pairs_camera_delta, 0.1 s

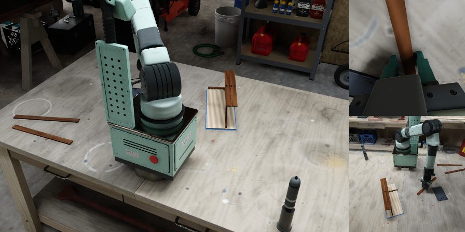R -117 -48 1767, 1 81 58, 41 53 -75, 37. Camera 1003, -1 -81 -58

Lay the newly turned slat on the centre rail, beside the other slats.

position x=+0 y=-1 z=-1 grip=-37
